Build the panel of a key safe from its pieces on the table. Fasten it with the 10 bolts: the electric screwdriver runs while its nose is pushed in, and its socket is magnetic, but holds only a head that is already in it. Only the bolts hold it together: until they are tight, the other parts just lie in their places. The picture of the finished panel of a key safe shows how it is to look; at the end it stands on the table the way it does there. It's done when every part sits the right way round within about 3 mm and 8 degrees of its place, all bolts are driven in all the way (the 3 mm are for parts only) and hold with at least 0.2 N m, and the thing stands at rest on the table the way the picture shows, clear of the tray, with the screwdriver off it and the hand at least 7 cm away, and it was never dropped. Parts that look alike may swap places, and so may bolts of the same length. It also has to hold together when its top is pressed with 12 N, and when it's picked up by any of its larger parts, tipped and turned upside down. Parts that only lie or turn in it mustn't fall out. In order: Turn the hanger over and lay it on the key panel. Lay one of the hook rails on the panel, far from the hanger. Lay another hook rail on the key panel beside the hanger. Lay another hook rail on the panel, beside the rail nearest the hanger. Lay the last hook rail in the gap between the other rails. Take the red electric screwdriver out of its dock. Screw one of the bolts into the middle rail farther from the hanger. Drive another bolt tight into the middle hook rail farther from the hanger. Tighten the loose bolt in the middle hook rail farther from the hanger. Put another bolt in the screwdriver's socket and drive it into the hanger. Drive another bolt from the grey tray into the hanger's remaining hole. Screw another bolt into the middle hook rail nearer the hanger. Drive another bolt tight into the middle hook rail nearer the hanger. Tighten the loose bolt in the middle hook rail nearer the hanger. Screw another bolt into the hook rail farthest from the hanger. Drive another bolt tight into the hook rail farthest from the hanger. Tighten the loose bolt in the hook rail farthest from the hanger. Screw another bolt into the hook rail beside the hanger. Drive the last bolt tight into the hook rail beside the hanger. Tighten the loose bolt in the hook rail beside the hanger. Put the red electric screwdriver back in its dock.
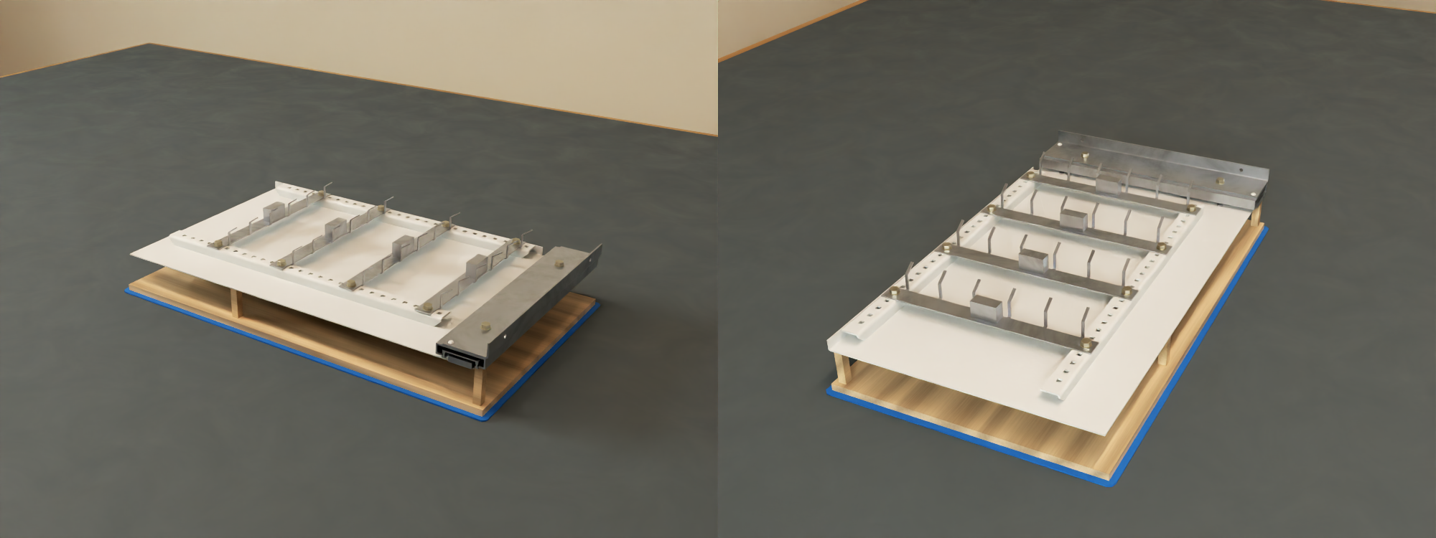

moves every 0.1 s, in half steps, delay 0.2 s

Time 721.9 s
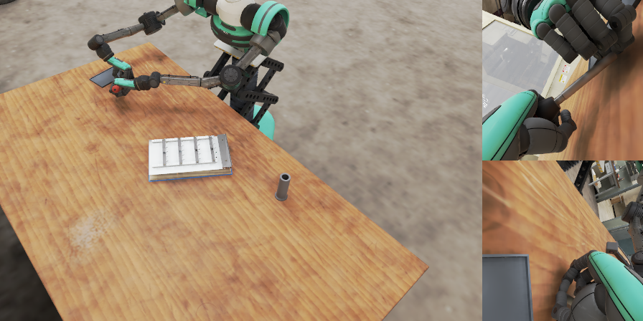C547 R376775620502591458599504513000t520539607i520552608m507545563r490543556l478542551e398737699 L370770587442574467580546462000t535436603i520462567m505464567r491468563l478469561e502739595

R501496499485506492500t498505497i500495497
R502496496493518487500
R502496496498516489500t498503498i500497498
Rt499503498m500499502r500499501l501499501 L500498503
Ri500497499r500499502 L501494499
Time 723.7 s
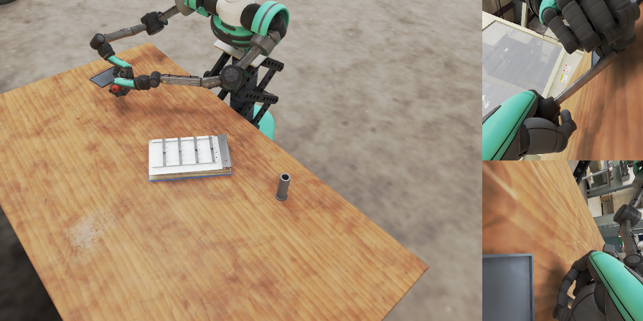C547 R377774619504584445600501508000t518540607i519550607m507544566r490542559l479541553e400740704 L371768585442574465580546462000t535436603i520462567m506464567r491468563l478469561e502739594

Ri500499500m500500503r500499502 L503490489
R500498500t499501499i500498499r500500502l500499502 L503492489
R500498500m499500502r500500502 L502492490
Ri500499499m499500502 L500494494
Rr500500501l501500501 L500494497
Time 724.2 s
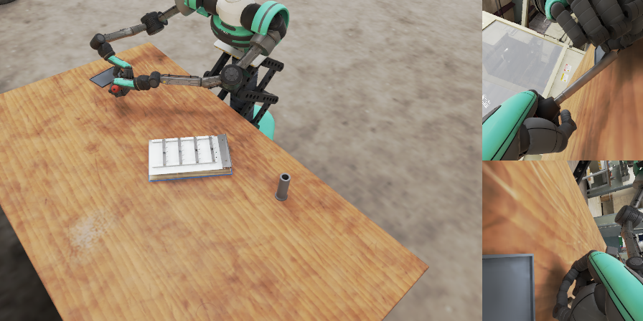C547 R377774619504584445600501508000t518540606i519551608m507544568r490541560l478540554e400740704 L371767583442574466580546462000t535436603i520462567m506464567r491468563l478469561e502737593

Rr500500501
Rt500501500i500499500m500500501
Rl500500501
Rm500500501r500500501 Li500492489
hold
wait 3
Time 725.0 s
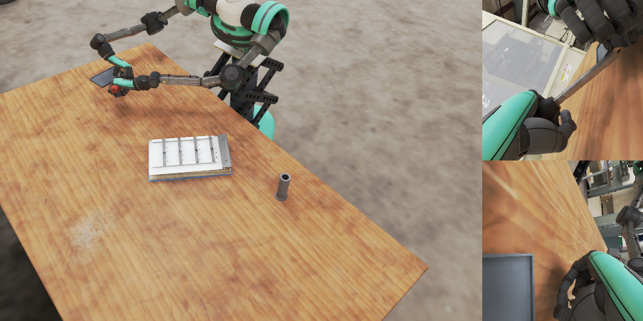C547 R376774619504584445600501508000t518540606i519550608m506543571r490541563l479540557e400740704 L371767582442574466580546462000t535436603i520462567m506464567r491468563l478469561e502736592

hold
Rm500500501
hold
hold
Li501492489
hold
hold
hold
Lm499490492
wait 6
Lm500490492
hold
hold
hold
hold
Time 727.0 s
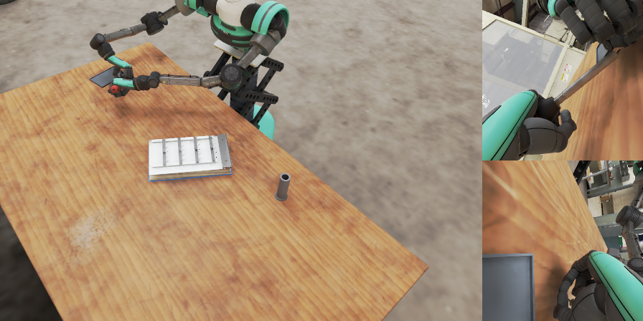C547 R376774619504584445600501508000t518540606i519550608m506543571r490541563l479540557e400740704 L371767582442574466580546462000t535436603i520462567m505464567r491468563l478469561e502736592

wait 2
Ll501492487
R501498501i500501500 L503496497
R500498503t500498500i500504500m500500502r500499501l500500501 L505492490
R498496504t500496500i499507500r500499503l500500502 L519484479496498498500
R498494504t500495500i499508500m500500502 L542472466490494495500
R501492504m500500502 L567468457485490492500
L581464455481488491500
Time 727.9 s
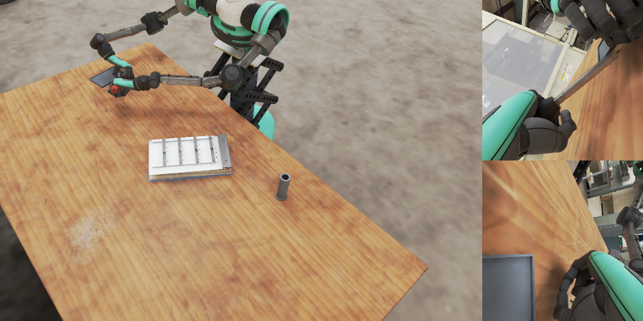C547 R376774620504584445600501508000t518539606i519554607m506543572r490540564l478540558e400740705 L372765580442574465581545462000t535436603i520462567m505464567r491468563l478469561e503736591

R503496503l500499501 L585466456479486489500e569514466
R500496503 L585464453479484489500r498489495
R500492503 L584468452479484489500
R500488506 L584468452479486489500l500492488
R501486507 L585470453478486488500
